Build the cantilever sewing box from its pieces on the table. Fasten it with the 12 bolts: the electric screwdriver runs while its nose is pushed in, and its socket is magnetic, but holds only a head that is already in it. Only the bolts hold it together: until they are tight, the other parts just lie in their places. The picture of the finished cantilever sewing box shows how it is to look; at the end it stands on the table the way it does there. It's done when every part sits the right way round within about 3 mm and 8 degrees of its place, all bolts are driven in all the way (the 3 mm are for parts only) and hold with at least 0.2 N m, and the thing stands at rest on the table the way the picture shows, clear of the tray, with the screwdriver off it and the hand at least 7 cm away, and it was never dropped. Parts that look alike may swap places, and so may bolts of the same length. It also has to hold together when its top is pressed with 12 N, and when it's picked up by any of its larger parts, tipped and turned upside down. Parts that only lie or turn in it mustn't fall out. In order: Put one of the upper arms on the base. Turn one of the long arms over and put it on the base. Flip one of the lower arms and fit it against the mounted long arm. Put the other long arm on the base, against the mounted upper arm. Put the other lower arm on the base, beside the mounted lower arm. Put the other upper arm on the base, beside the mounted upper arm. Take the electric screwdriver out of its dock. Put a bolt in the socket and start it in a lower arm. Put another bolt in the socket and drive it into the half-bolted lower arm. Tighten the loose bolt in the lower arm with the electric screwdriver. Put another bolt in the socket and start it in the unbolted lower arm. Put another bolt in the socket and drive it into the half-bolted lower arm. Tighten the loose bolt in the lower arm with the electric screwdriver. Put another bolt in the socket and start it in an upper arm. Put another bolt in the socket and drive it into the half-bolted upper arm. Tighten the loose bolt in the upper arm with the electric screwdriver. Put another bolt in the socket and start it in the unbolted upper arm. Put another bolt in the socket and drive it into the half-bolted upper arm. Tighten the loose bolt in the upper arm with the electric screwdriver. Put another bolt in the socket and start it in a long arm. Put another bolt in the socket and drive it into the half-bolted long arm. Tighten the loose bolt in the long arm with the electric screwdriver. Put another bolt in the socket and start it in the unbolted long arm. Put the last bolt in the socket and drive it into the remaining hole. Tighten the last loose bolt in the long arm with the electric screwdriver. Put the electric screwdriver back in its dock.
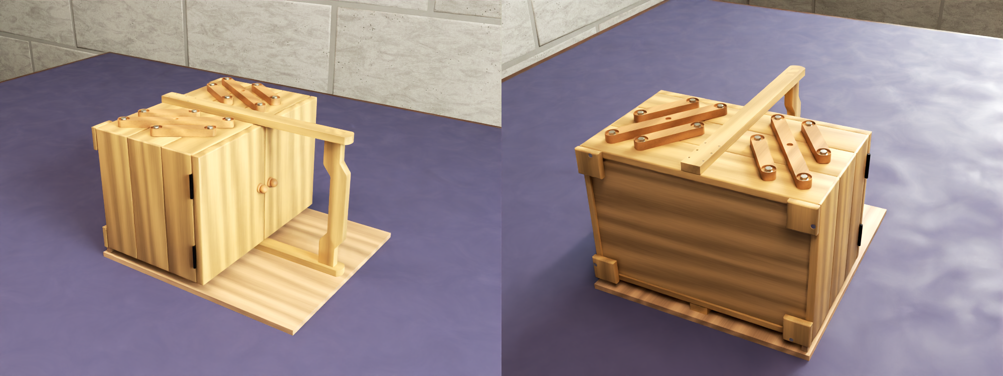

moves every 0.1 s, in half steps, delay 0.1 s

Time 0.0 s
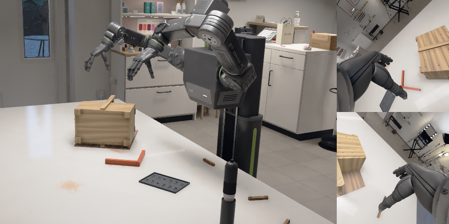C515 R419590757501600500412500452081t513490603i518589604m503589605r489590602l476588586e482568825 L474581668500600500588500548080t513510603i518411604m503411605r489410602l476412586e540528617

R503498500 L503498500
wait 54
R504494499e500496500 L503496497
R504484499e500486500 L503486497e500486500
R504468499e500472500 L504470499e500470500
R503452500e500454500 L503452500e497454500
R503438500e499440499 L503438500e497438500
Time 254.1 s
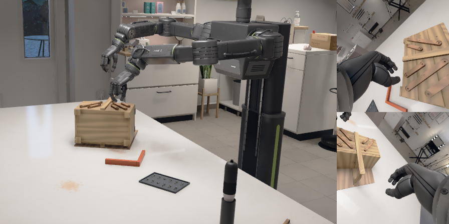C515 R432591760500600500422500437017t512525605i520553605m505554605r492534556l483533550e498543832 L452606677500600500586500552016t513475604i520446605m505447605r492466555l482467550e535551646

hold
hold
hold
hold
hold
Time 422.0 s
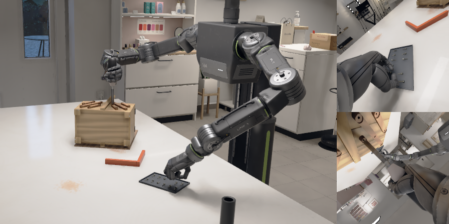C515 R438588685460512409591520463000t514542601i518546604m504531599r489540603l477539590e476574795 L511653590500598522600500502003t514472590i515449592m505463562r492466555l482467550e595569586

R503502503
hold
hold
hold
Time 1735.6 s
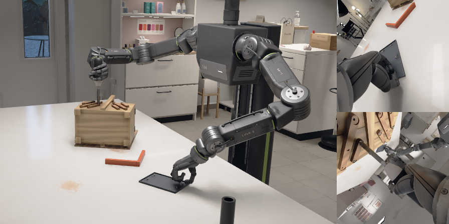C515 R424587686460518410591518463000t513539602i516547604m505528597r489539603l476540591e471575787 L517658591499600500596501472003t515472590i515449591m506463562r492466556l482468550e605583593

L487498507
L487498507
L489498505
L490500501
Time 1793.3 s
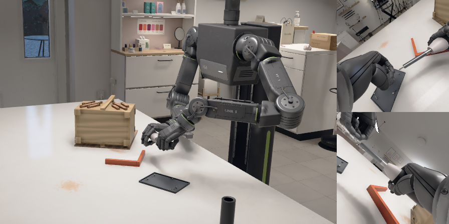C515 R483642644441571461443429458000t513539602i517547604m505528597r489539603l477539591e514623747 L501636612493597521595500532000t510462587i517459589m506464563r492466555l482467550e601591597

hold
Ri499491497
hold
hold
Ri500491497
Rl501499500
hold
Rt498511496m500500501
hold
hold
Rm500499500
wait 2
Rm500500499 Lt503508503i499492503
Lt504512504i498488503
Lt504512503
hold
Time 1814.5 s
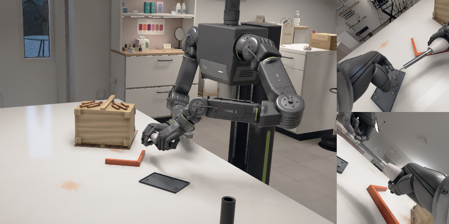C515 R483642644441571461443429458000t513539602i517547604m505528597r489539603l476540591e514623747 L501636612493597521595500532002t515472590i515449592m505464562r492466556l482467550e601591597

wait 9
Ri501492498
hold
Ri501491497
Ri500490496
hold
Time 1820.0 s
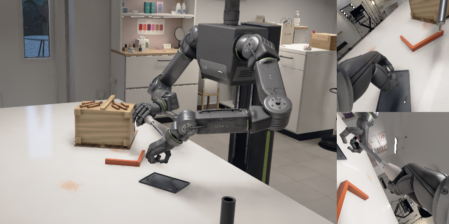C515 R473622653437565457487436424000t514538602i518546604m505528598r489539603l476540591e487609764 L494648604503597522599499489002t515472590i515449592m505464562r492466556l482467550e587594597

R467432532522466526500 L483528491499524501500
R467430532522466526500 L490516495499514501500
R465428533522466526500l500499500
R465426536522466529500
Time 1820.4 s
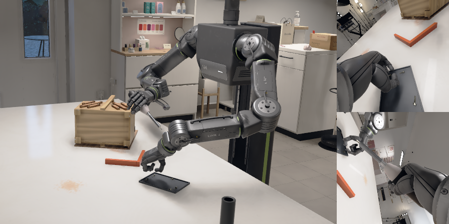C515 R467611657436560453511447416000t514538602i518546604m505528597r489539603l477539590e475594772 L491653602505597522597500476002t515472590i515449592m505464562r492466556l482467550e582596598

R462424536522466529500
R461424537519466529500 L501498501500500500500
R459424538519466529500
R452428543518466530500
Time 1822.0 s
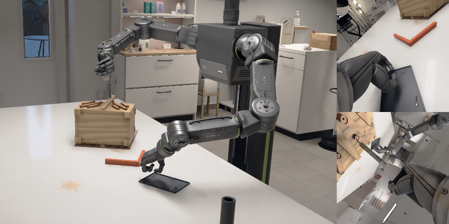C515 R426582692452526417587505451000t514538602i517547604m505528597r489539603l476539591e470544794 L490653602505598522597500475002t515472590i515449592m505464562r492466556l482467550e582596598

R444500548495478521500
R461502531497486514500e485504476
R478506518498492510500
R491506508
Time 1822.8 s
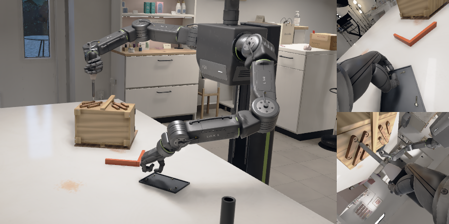C515 R416583700460517410591516462000t513538602i517547604m505528597r489539603l476539591e468545791 L490653602505598521597500475002t515472590i515449592m505464562r492466556l482467550e582596598

hold
hold
hold
Rt498512496
hold
Rt498512495
Ri500492498
hold
Ri500491497
Rt498511496i500490496
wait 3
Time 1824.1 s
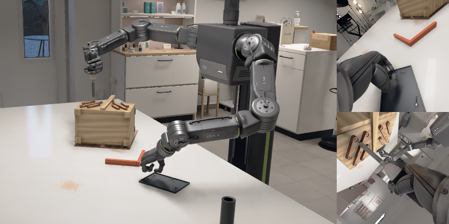C515 R416583700460517410591516462000t513538602i517547604m505528597r489539603l476540591e468545791 L490653602505598521597500475002t515472590i515449592m505464562r492466556l482467550e582596598

Ri499492497
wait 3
Ri500492498
hold
hold
Ri501491497
hold
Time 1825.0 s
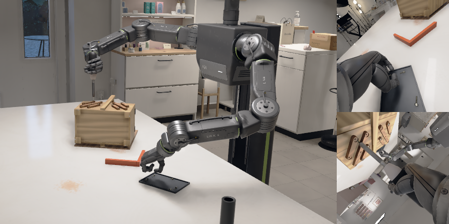C515 R416583700460517410591516462000t513538602i517547604m505528597r489539603l476540591e468545791 L490653602505598521597500475002t515472590i515449592m505464562r492466556l482467550e582596598

Rl500499500
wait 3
Rl501498499
R501500501
hold
R501502501
R503502500
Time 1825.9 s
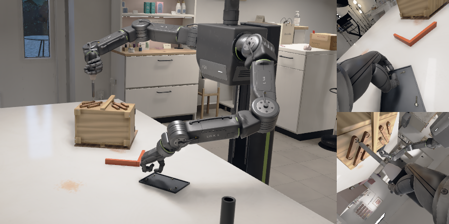C515 R416584700460517410591516462000t513538602i517547604m505528597r489539603l476540591e468546790 L490653602505598521597500475002t515472590i515449592m505464562r492466556l482467550e582596598

hold
R503500500
R503500500
Ri499491497
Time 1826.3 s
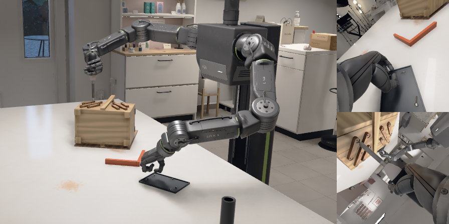C515 R416584700460517410591516462000t513538602i517547604m505528597r489539603l476540591e468546790 L490653602505598521597500475002t515472590i515449592m505464562r492466556l482467550e582596598

R503500500
R503500500
R503500500
R503500500
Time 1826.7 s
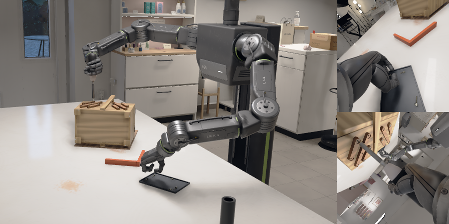C515 R416585700460517410591516462000t513538602i516547604m505528597r489539603l476540591e468546790 L490653602505598521597500475002t515472590i515449592m505464562r492466556l482467550e582596598

R503500500
hold
R504500502t497512495
hold
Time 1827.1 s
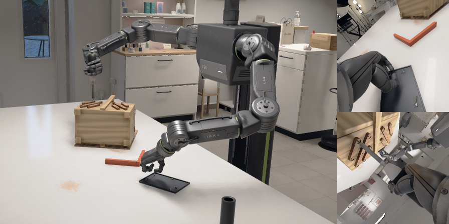C515 R416585700460517410591516462000t513538602i516547604m505528597r489539603l476540591e468546790 L491653602505598521597500475002t515472590i515449592m505464562r492466556l482467550e582596598

R503498500
hold
Rl500499500
hold
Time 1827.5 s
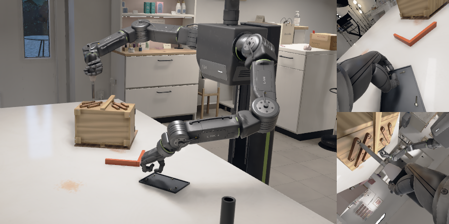C515 R416585700460517410591516462000t513539602i516548604m505528597r489539603l476540591e468546790 L491653602505598522597500475002t515472590i515449592m505464562r492466556l482467550e582596598

hold
hold
R503496503
hold
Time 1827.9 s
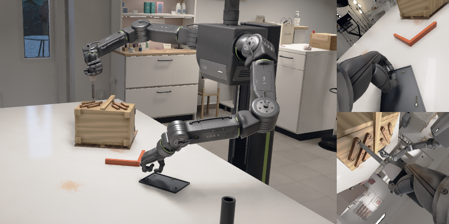C515 R416585700460517410591516462000t513539602i516548604m505528597r489539603l476540591e468546790 L491653602505598522597500475002t515472590i515449592m505464562r492466556l482467550e582596598

R503498503
hold
R503498500
hold
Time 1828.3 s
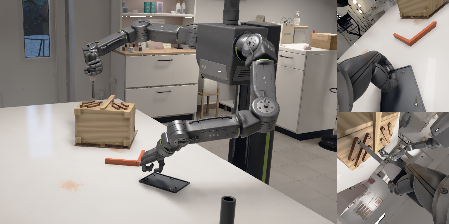C515 R416585700460517410591516462000t513539602i516548604m505528597r489539603l476540591e468546790 L491653602505598521597500475002t515472590i515449592m505464562r492466556l482467550e582596598

hold
Rl501498499
hold
hold
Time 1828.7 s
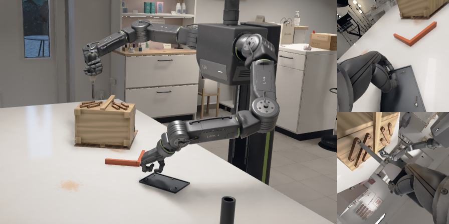C515 R416585700460517410591516462000t513539602i516548604m505528597r489539603l476540591e468546790 L491653602505598521597500475002t515472590i515449592m505464562r492466556l482467550e582596598

hold
R504496502
hold
hold
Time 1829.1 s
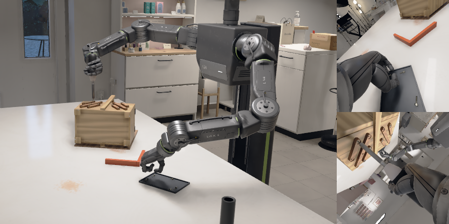C515 R416585700460517410591516462000t513539602i516548604m505528597r489539603l476540591e468546790 L490653602505598522597500475002t515472590i515449592m505464562r492466556l482467550e582596598

R503496500l500499500
hold
R503498500
R503500500
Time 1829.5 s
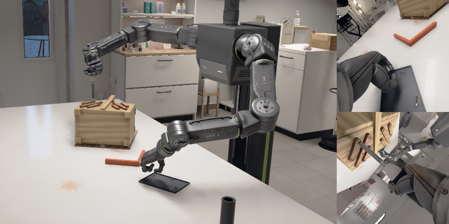C515 R416585700460517410591516462000t513539602i516548604m505528597r489539603l476540591e468546790 L490653602505598521597500475002t515472590i515449592m505464562r492466556l482467550e582596598

R503502500
hold
R503496500
hold
hold
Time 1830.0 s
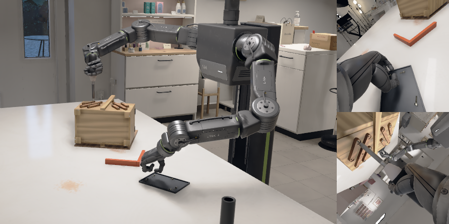C515 R416585700460517410591516462000t513539602i516548604m505528597r489539603l476540591e468546790 L491653602505598521597500475002t515472590i515449592m505464562r492466556l482467550e582596598

hold
hold
hold
hold
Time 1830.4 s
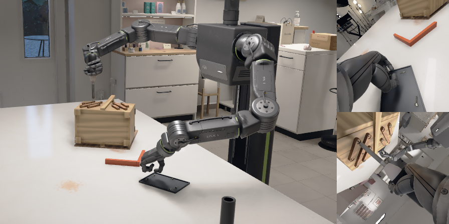C515 R416585700460517410591516462000t513539602i516548604m505528597r489539603l476540591e468546790 L490653602505598521597500475002t515472590i515449592m505464562r492466556l482467550e582596598

R503498500m500499499
Rl501498499
hold
hold
hold
Rl500499500
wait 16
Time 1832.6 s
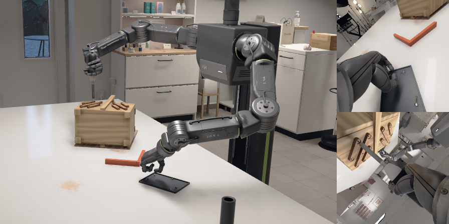C515 R416585700460517410591516462000t513539602i516548604m505528597r489539603l476540591e468546790 L491653602505598521597500475002t515472590i515449592m505464562r492466556l482467550e582596598

hold
hold
hold
hold
Rl501498499
hold
hold
hold
Rl500499500
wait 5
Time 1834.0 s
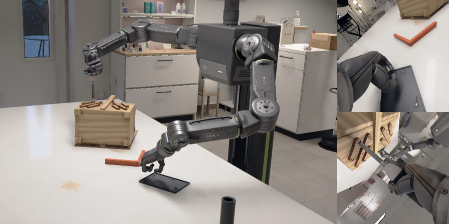C515 R416585700460517410591516462000t513539602i516548604m505528597r489539603l476540591e468546790 L491653602505598521597500475002t515472590i515449592m505464562r492466556l482467550e582596598

hold
hold
hold
hold
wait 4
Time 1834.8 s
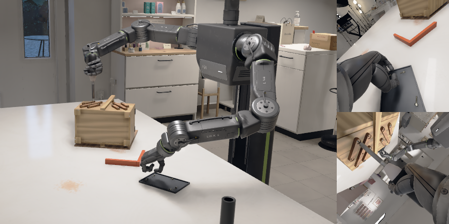C515 R416585700460517410591516462000t513539602i516548604m505528597r489539603l476540591e468546790 L491653602505598521597500475002t515472590i515449592m505464562r492466556l482467550e582596598

hold
hold
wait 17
R504494502
R504492502
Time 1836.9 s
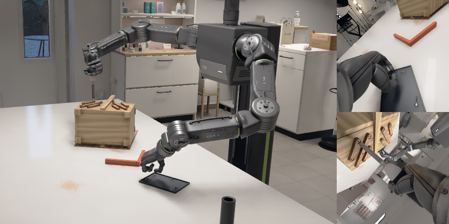C515 R416585700460517410591516462000t513539602i516548604m505528597r489539603l476540591e468546790 L490653602505598521597500475002t515472590i515449592m505464562r492466556l482467550e582596598

R503488500
hold
R503492500
hold
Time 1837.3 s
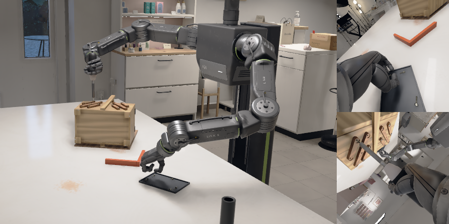C515 R416584700460517410591516462000t513539602i516548604m505528597r489539603l476540591e468546790 L490653602505598521597500475002t515472590i515449592m505464562r492466556l482467550e582596598

hold
hold
hold
hold
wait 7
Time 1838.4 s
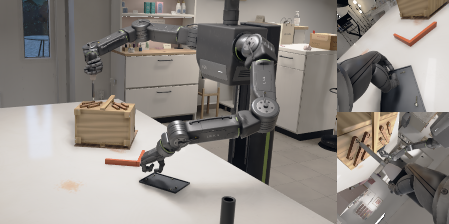C515 R416584700460517410591516462000t513539602i516548604m505528597r489539603l476540591e468546791 L490653602505598521597500475002t515472590i515449592m505464562r492466556l482467550e582596598

hold
hold
Ri501490497
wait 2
Ri499490496
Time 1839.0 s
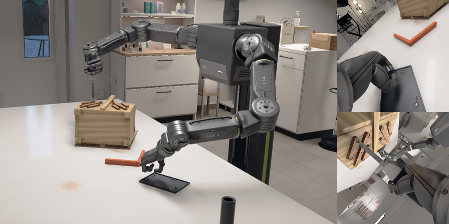C515 R416584700460517410591516462000t513539602i518547605m505528597r489539603l476540591e468546791 L490653602505598521597500475002t515472590i515449592m505464562r492466556l482467550e582596598

hold
hold
hold
hold
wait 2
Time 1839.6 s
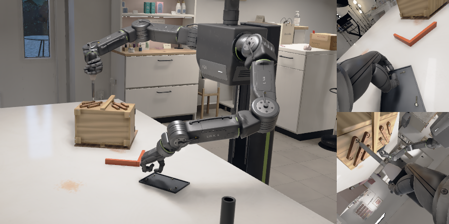C515 R416584700460517410591516462000t513539602i517547604m505528597r489539603l476540591e468546791 L490653602505598521597500475002t515472590i515449592m505464562r492466556l482467550e582596598

hold
hold
hold
hold
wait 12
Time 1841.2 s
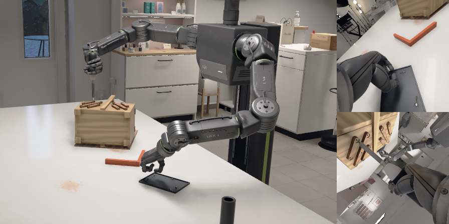C515 R416584700460517410591516462000t513539602i517547604m505528597r489539603l476540591e468546791 L490653602505598521597500475002t515472590i515449592m505464562r492466556l482467550e582596598

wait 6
Rt498511496
hold
hold
Ri500491497
hold
hold
hold
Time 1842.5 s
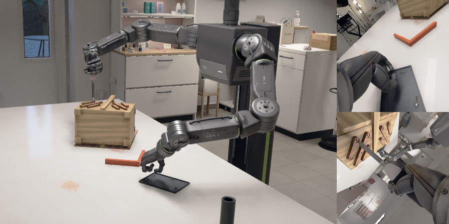C515 R416584700460517410591516462000t513538602i517547604m505528597r489539603l476540591e468546791 L490653602505598521597500475002t515472590i515449592m505464562r492466556l482467550e582596598

hold
hold
hold
hold
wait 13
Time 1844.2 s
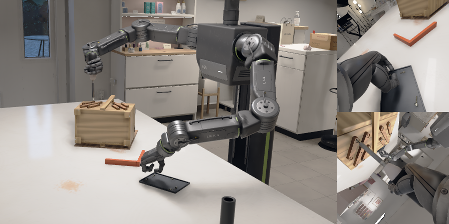C515 R416584700460517410591516462000t513538602i517547604m505528597r489539603l476540591e468546791 L490653602505598521597500475002t515472590i515449592m505464562r492466556l482467550e582596598

hold
hold
hold
hold
hold
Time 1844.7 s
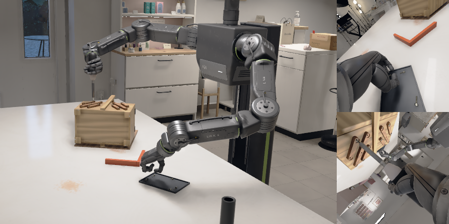C515 R416584700460517410591516462000t513538602i517547604m505528597r489539603l476540591e468546791 L490653602505598521597500475002t515472590i515449592m505464562r492466556l482467550e582596598

hold
hold
hold
hold
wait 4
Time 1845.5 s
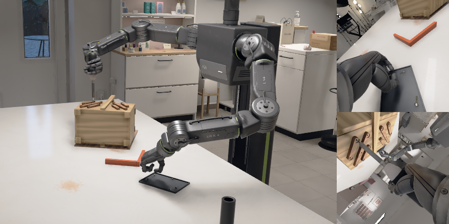C515 R416584700460517410591516462000t513538602i517547604m505528597r489539603l476540591e468546791 L490653602505598521597500475002t515472590i515449592m505464562r492466556l482467550e582596598

hold
hold
hold
Rt497512495
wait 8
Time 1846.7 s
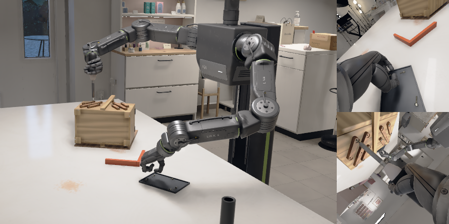C515 R416584700460517410591516462000t513539602i517547604m505528597r489539603l476540591e468546791 L490653602505598521597500475002t515472590i515449592m505464562r492466556l482467550e582596598

hold
hold
hold
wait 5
Rt498511496
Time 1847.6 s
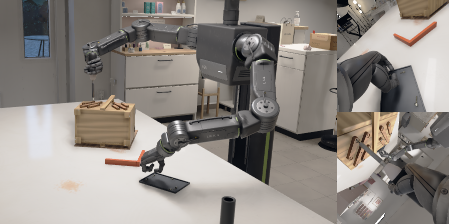C515 R416584700460517410591516462000t513539602i517547604m505528597r489539603l476540591e468546791 L490653602505598521597500475002t515472590i515449592m505464562r492466556l482467550e582596598

hold
hold
hold
hold
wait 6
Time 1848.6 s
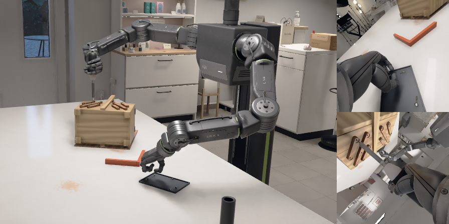C515 R416584700460517410591516462000t513538602i517547604m505528597r489539603l476540591e468546791 L490653602505598521597500475002t515472590i515449592m505464562r492466556l482467550e582596598

hold
hold
hold
hold
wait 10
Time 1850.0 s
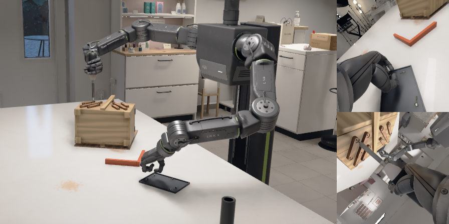C515 R416584700460517410591516462000t513538602i517547604m505528597r489539603l476540591e468546791 L490653602505598521597500475002t515472590i515449592m505464562r492466556l482467550e582596598

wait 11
Rt497512495
hold
hold
hold
hold
hold
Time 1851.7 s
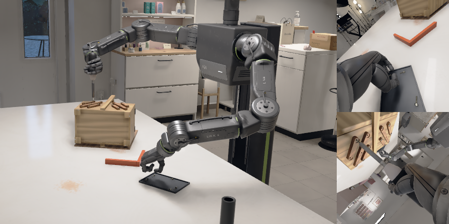C515 R416584700460517410591516462000t513539602i517547604m505528597r489539603l476540591e468546791 L490653602505598521597500475002t515472590i515449592m505464562r492466556l482467550e582596598

hold
hold
hold
hold
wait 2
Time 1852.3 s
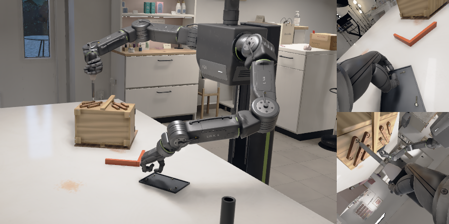C515 R416584700460517410591516462000t513539602i517547604m505528597r489539603l476540591e468546791 L490653602505598521597500475002t515472590i515449592m505464562r492466556l482467550e582596598

hold
hold
hold
hold
hold
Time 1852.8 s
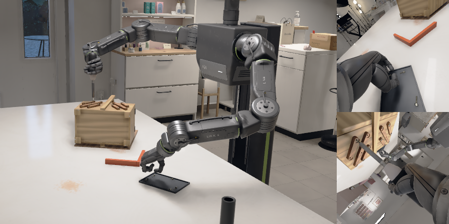C515 R416584700460517410591516462000t513539602i517547604m505528597r489539603l476540591e468546791 L490653602505598521597500475002t515472590i515449592m505464562r492466556l482467550e582596598

hold
hold
hold
Rt498511496
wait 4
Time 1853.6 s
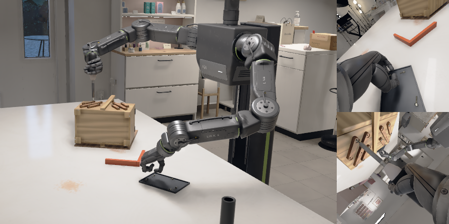C515 R416584700460517410591516462000t513538602i517547604m505528597r489539603l476540591e468546791 L490653602505598521597500475002t515472590i515449592m505464562r492466556l482467550e582596598

hold
hold
hold
hold
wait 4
